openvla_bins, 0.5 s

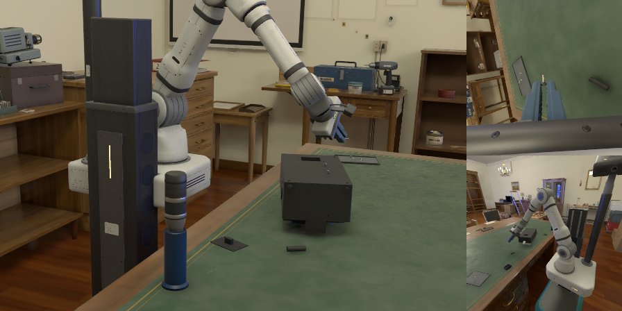R 303 -53 1603, 51 50 70, -34 86 -37, 6. Base. Camera 461, 3 -97 -24

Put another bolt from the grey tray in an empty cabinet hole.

116 126 102 168 182 152 1 128 128 128
